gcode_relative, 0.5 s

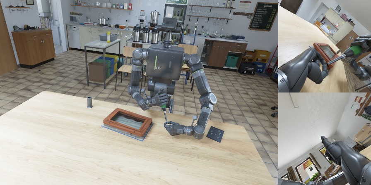R 340 88 262, -34 88 34, 85 14 50, 0, tips 65 95 80, 22 46 76, 5 41 73, -11 40 72, -28 42 73. L 416 94 75, -68 -72 -16, -73 69 -1, 0, tips 18 -41 106, 19 -54 108, 6 -45 63, -10 -43 56, -22 -42 51. Base. Camera 1392 79 779, -87 -17 -45, -23 97 7

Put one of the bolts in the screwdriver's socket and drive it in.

T1 G91 G1 X-0.4 Y0.2 Z0.1
T2 G91 G1 X0.4 Y-1.8 Z1.8 A-0.5 B-2.0 C7.1 S0.0
